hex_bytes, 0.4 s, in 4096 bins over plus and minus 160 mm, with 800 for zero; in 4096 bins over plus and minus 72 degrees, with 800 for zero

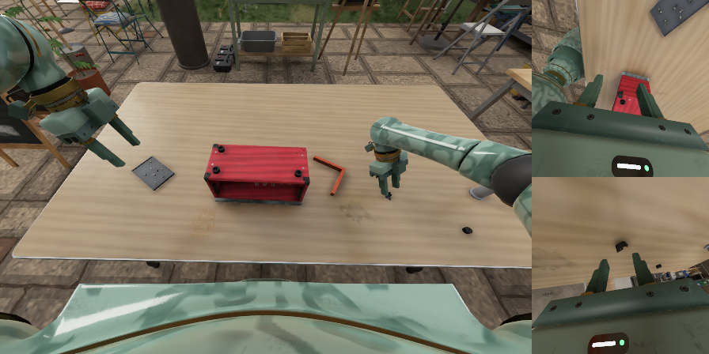R 431 536 301, 37 81 -46, 86 -11 50, 42. L -327 314 276, 22 97 -9, 6 8 100, 60. Base. Head 0 57. Camera 587, 0 84 54, 100 0 0

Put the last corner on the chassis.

87280682B7417456279EE800800800800800800756800800800800800
